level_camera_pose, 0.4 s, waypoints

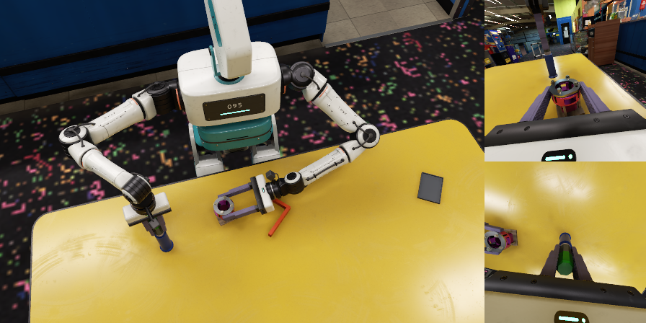R -331 1231 550, 0 100 0, -93 0 -37, 28. L -128 1317 665, -95 22 -22, -23 0 97, 72. Base. Camera 1379, -4 84 54, 100 5 0
R417808387500600500407500463028 L468829416405522478477500597072 B500500500

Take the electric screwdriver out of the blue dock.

R417807387500600500407500463018 L468829416405522478477501597066
